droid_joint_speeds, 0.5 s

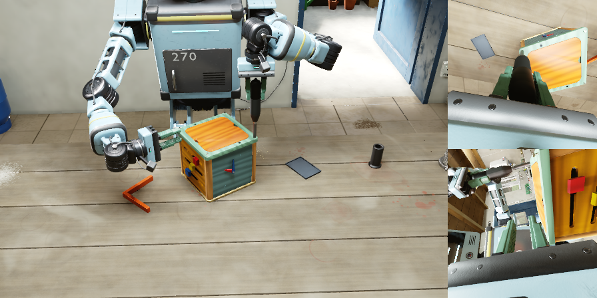R joints 81 19 -66 45 -29 99 -9, 512 -62 243, -52 85 1, -1 1 -100, 24. L joints 103 38 -61 104 91 -115 65, 465 194 356, 1 0 -100, 0 -100 0, 35. Torso joints 465. Base. Camera 1756 80 1049, -82 1 -57, 2 100 -2

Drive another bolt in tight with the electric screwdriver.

[-0.01, 0.01, 0.00, 0.02, 0.00, -0.01, 0.00, 0.78, 0.21, 0.01, -0.17, -0.05, 0.14, 0.08, 0.00, 0.78, 0.001, 0.000, 0.000, 0.000]
